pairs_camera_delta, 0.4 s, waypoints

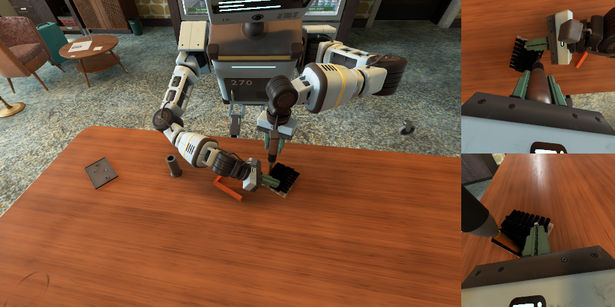R 163 110 798, 89 35 28, -8 74 -66, 3. L 144 -21 725, 5 67 74, -87 -33 36, 34. Base. Camera 717, -5 -67 -74

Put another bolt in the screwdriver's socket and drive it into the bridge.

R: position x=+0 y=+3 z=+2 rotation rx=+0.3 ry=-0.2 rz=+0.6 grip=-3 | L: position x=+0 y=-1 z=-1 rotation rx=+0.3 ry=+0.4 rz=+0.9 grip=-34 | base forward=+0 left=+1 turn_left=+0.0
